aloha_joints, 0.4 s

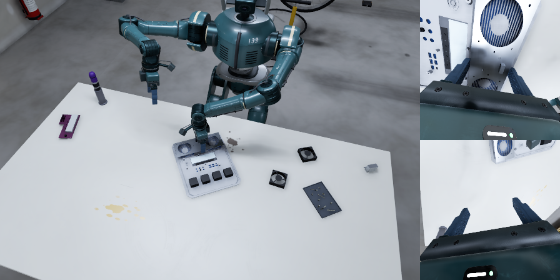R joints 110 68 -92 116 -87 92 102, 435 -299 268, 24 0 -97, 79 59 19, 94. L joints 89 -6 -112 70 -84 69 20, 449 -84 32, 0 0 -100, -82 -58 0, 82. Torso joints 346. Base. Camera 1256 210 1136, -59 -18 -78, -29 96 0
[1.548, -0.097, -1.958, 1.225, -1.463, 1.209, 0.351, 0.75, 1.918, 1.182, -1.610, 2.018, -1.511, 1.606, 1.777, 0.85, 0.346, 0.000, 0.000, 0.000]

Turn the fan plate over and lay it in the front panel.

[1.536, -0.096, -1.965, 1.219, -1.470, 1.200, 0.347, 0.64, 1.918, 1.182, -1.610, 2.018, -1.511, 1.606, 1.777, 0.85, 0.346, 0.000, 0.000, 0.000]
